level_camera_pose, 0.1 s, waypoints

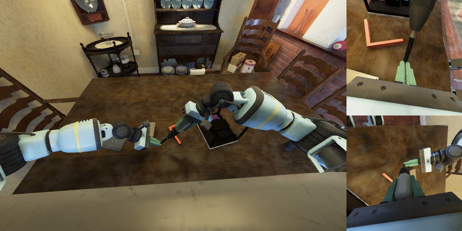R 37 415 286, -57 82 -4, -82 -57 -5, 33. L -79 561 279, 71 71 4, 6 0 -100, 2. Base. Camera 630, 0 77 64, 100 0 0
R509604322443582496418443495033 L480640320571571504506500400002 B500500500

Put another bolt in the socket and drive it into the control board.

R509603322443582497418443495022 L481640320571571505507500400000
